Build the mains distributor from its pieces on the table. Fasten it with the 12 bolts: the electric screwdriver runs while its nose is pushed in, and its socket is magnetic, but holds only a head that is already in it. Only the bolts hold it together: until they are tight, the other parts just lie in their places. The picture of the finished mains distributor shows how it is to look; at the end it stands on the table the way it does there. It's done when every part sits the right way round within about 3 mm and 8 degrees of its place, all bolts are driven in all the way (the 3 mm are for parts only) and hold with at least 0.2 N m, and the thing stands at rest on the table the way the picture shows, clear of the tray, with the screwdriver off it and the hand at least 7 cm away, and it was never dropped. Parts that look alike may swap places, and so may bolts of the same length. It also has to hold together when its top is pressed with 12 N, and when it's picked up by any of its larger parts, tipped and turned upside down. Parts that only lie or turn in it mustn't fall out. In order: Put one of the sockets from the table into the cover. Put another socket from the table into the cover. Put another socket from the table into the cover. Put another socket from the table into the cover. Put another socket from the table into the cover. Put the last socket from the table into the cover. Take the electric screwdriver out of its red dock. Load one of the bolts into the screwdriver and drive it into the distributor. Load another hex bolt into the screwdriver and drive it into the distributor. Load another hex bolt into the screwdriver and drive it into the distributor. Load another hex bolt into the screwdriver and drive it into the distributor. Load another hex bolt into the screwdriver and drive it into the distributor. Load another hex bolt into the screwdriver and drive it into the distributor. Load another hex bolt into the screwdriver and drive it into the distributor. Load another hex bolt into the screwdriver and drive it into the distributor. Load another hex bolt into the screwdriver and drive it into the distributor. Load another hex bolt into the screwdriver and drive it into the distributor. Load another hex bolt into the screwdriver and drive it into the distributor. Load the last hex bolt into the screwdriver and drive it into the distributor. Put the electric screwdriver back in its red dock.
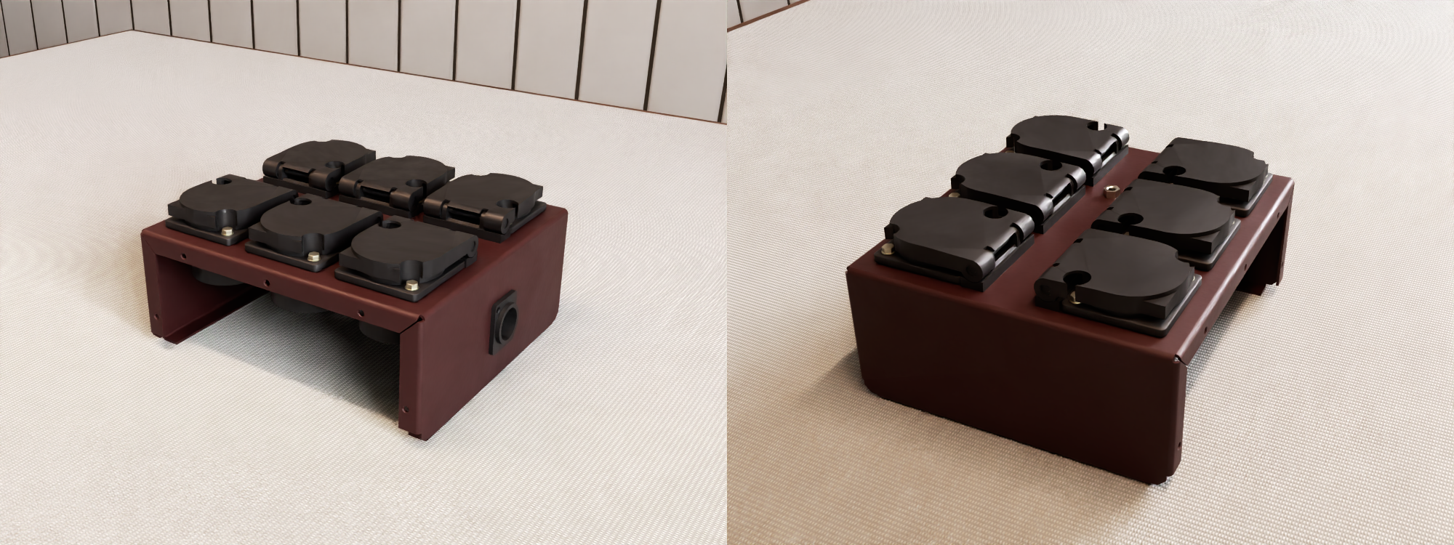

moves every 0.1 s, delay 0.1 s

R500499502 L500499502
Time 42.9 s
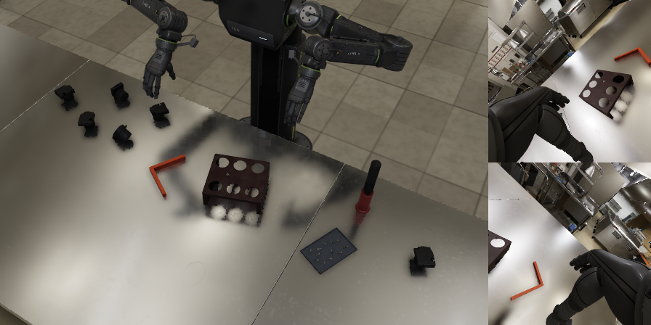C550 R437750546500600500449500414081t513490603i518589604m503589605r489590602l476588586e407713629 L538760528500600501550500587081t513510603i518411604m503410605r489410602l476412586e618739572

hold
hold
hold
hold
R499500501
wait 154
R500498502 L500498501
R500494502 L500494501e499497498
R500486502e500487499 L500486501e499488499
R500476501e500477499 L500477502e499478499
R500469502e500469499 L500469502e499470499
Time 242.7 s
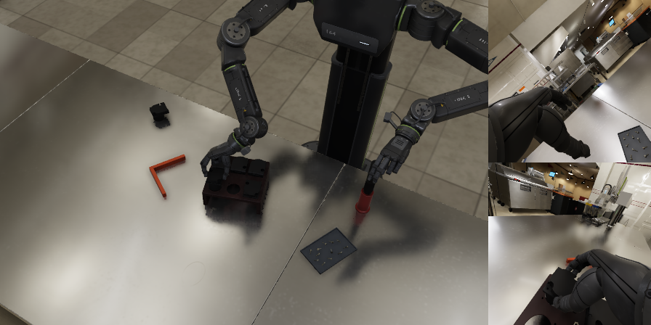C550 R477800498487591461402494519045t514512605i520569605m505569604r492536547l482535543e491725575 L590758463469587461553550568069t513502605i520420605m506420606r492466555l482467550e688714516

R500500501505500499500t500515498
R500501499507500499500
R500502497508500499500
R500502496508500499500
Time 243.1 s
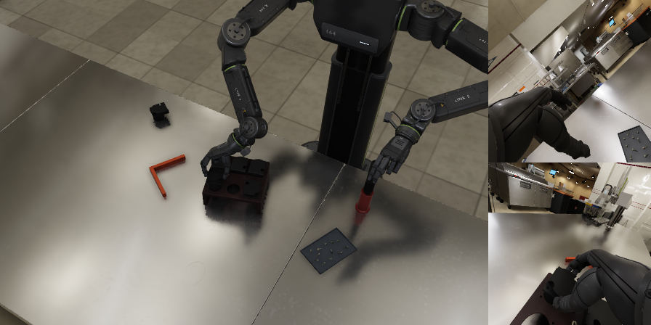C550 R477800498488593465402494519045t514512605i520569605m505569604r492536547l482535543e492725574 L590758463469587461553550568069t513502605i520420605m506420606r492466555l482467550e688714516

R499502496508500498500
R499503497508500498500
R499504498506500499500
R500505500
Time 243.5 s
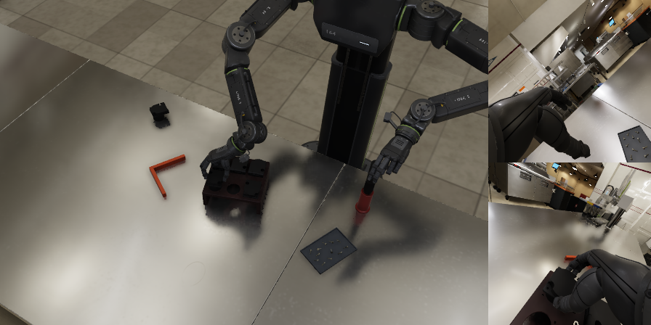C550 R476801496489596474402494519045t514512605i519569605m505569604r492536547l482535543e496726571 L590758463469587461553550568069t513502605i520420605m506420606r492466555l482467550e688714516

R500506501
R500506501
R500506501500500500500
R500506501
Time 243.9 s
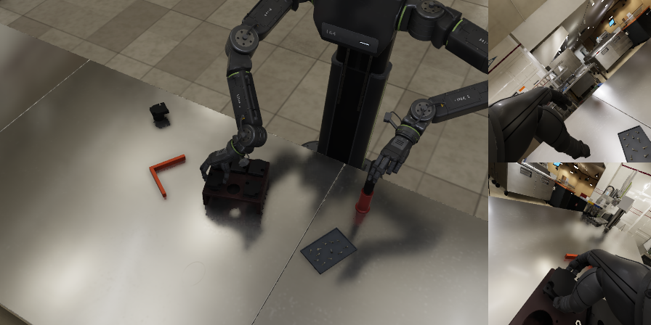C550 R477804496490597477402494518045t514512605i520569605m505569604r492536547l482535543e498728569 L590758463469587461553550568069t513502605i520420605m506420606r492466555l482467550e688714516

R500506501
R500506502
R499505502e507503497
R500503502
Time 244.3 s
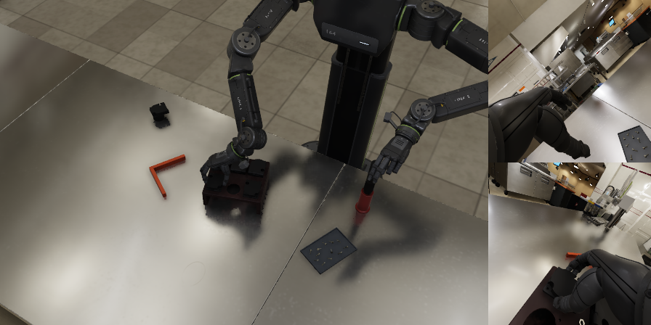C550 R476806496490597477402494518045t514512605i520569605m505569604r492536547l482535543e499730569 L590758463469587461553550568069t513502605i520420605m506420606r492466555l482467550e688714516

hold
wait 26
Ri500493500
hold
hold
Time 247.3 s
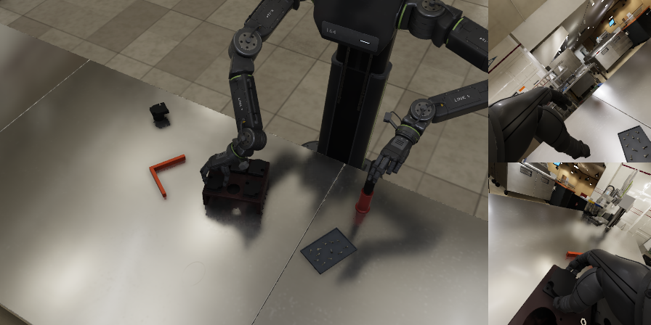C550 R476807496490597477402494518045t514512605i520569606m505569605r492536547l482535543e500730568 L590758463469587461553550568069t513502605i520420605m506420606r492466555l482467550e688713516

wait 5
Ri499492499
hold
Rt500509499i500496500m500496500
Rt500501500i500499500m500499500
Rt500499500i500501500m500501500
R499500501t500496500i500503500m500503500r500500501
Rt500496500i500504500m500503500
Rt500494500i500504500m500504500r500499501l500499501
Ri500502500m500502500r500499504l500499503
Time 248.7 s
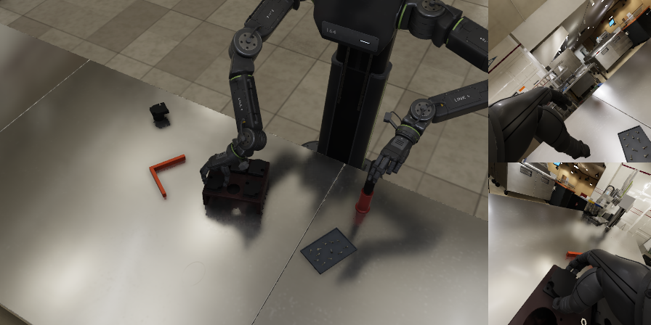C550 R476807496490597477402494518050t514509605i520572606m505571605r492536547l482535543e501730568 L590758463469587461553550568069t513502605i520420605m506420606r492466555l482467550e688713516

R500499502t499497500r500498505l500498505
Rr500499505l500498505
Rr500499504
Rr500500503l500500502
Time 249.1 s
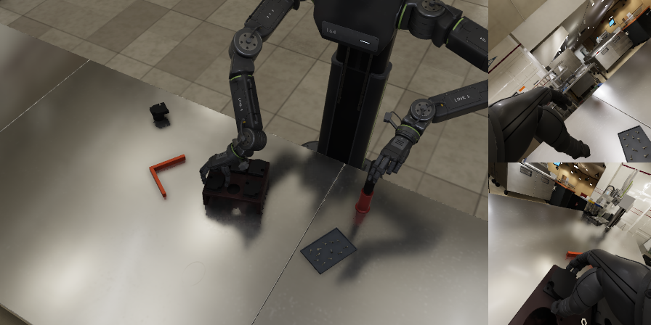C550 R476807496490597477402494518056t513505605i520574606m505573605r492534552l482533548e501730568 L590758463469587461553550568069t513502605i520420605m506420606r492466556l482467550e688713516

hold
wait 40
R500498502
R500491502
R499482503t500499500i500501500m500502501
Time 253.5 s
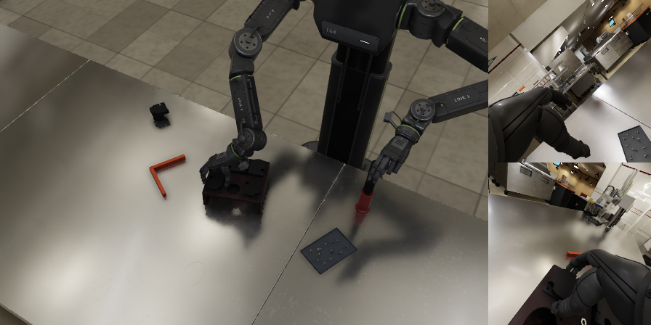C550 R476807496490597477402494518056t513505605i520574606m505573605r492534555l482533550e500730568 L590758463469587461553550568069t513502605i520420605m506420606r492466555l482467550e688713516

R494470510501499500500
R487463521502496500500t500497500i500503500m500503500
R478468535503494499500t500497500i500503500m500503500e459468533
R471478548503491499500t500497500i500503500m500503500
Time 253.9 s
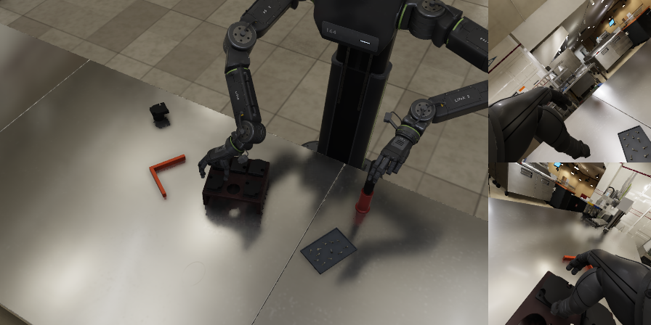C550 R475799498489597477402493517059t513504605i520575606m505575606r492534555l482533550e495724572 L591758463469587461553550568069t513502605i520420605m506420606r492466555l482467550e688713516

R467488556504490499500t500496500i500504500m500504500
R465493559505489499500
R465496559505489499500t500496500i500504500m500504500e468484555
R465497559505490499500t500497500i500503500m500503500 Le498499498
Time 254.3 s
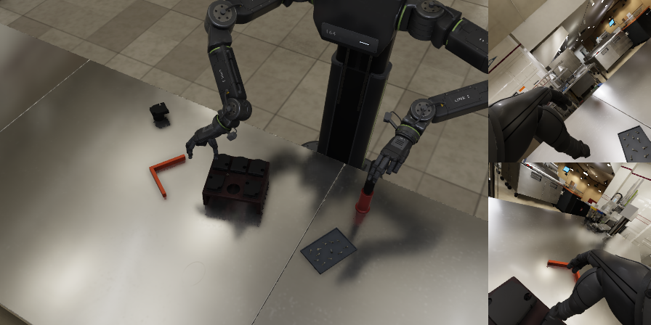C550 R465793514492598480400493506068t513499605i520580606m505580605r492534555l482533550e480716588 L590758463469587461554550568069t513502605i520420605m506420606r492466556l482467550e688714516

R466498559505490499500t500496500i500504500m500504500
R466498558505490499500m500503500
R466500559505489499500t500498500i500502500m500503500e486501564
R465500560505489499500t500498500i500502500m500503500
